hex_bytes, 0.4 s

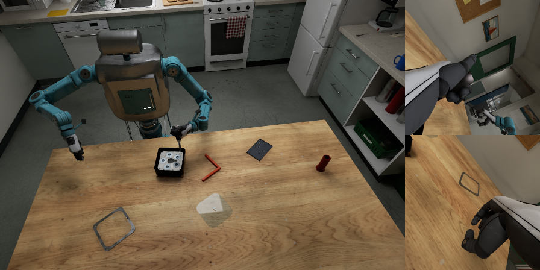R -672 1001 753, 0 100 0, 38 0 -93, 6, tips 18 32 106, 18 62 108, 6 44 74. L -209 874 834, -94 -33 3, 6 -8 99, 0, tips 65 -96 79, 21 -31 69, 5 -32 60. Base. Camera 1902, -2 75 67, 100 3 0

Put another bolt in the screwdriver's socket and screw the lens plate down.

800800800800800800F0C8008008008008008008008008007CC7F97F2800800800FFF800800800800800800800800800800800800
